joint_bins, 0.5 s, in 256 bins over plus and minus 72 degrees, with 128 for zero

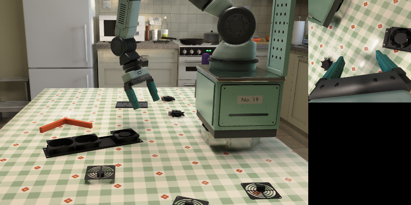R joints 15 47 -12 121 19 40 6, 278 -146 99, -36 24 -90, 74 66 -12, 94. Camera 362 1009 400, -10 -96 -25, -100 10 1

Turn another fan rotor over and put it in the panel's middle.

132 141 119 121 86 137 94 255
